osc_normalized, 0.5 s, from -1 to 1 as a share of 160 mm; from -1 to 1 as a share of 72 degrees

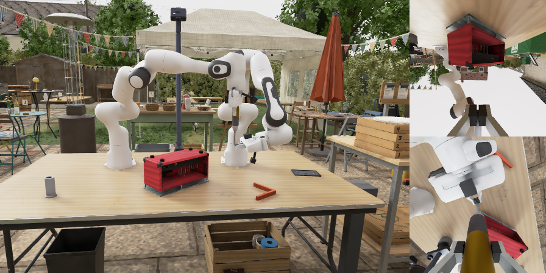R 406 259 1130, -1 2 -100, 91 -40 -1, 34. L 406 275 956, -7 -97 -24, 100 -7 0, 2. Camera 1767 -81 1281, -97 14 -19, 13 99 2

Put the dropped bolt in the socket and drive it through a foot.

[-0.001, 0.000, 0.000, 0.000, 0.000, 0.000, 0.41, 0.000, -0.012, -0.016, -0.123, 0.009, -0.002, 0.89]
